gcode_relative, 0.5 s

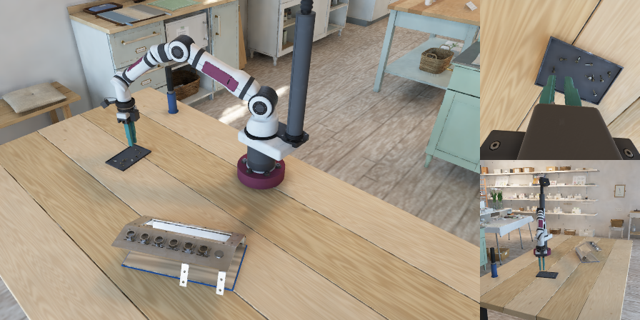R 229 -453 52, 3 2 -100, 89 45 3, 13. Camera 838 678 850, -59 -55 -59, -68 73 0

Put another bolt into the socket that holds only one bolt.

G91 G1 X-2.5 Y-4.7 Z-19.8 A0.3 B0.5 C-0.6 S13.1
